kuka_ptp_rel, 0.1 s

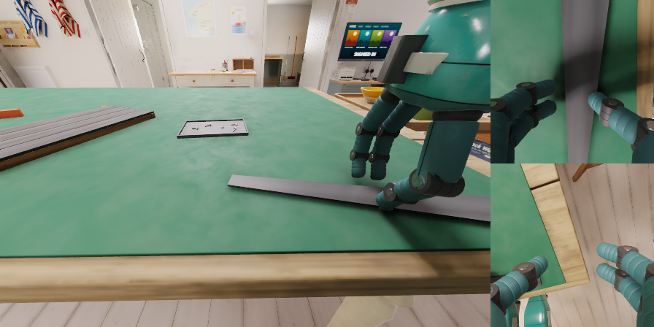R joints 145 114 -108 121 105 -91 138, 396 -401 162, 0 0 -100, -23 -97 0, 49, tips 0 -33 146, 12 32 147, -12 32 147. L joints 124 13 -86 98 -91 79 -80, 327 -156 22, 4 -1 -100, -97 22 -4, 32, tips 0 25 146, 12 -24 147, -12 -24 147. Torso joints 358. Base. Camera 181 -1 140, 84 -1 -54, -1 -100 0

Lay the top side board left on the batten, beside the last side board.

R: GRIP(48.9)
L: PTP_REL {A1 -0.06, A2 -0.04, A3 -0.07, A4 -0.02, A5 -0.07, A6 -0.05, A7 0.01}
L: GRIP(32.0)
